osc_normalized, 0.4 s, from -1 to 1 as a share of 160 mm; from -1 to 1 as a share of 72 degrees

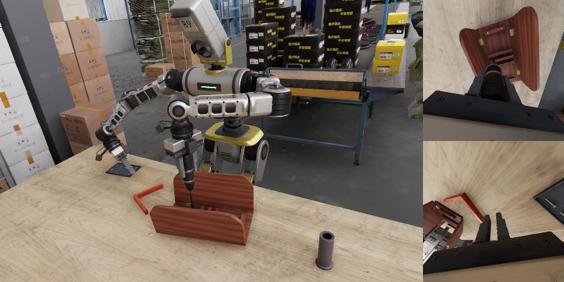R 388 -270 823, -1 57 -82, -53 -70 -48, 14. L 500 153 999, 0 0 -100, -97 23 0, 38. Base. Camera 1087 664 1462, -74 -52 -43, -53 84 -10

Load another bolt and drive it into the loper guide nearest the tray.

[-0.257, -0.463, -0.089, -0.303, -0.126, 0.294, 0.75, 0.001, 0.029, -0.061, 0.004, 0.002, -0.002, 1.00, 0.000, 0.000, 0.000]
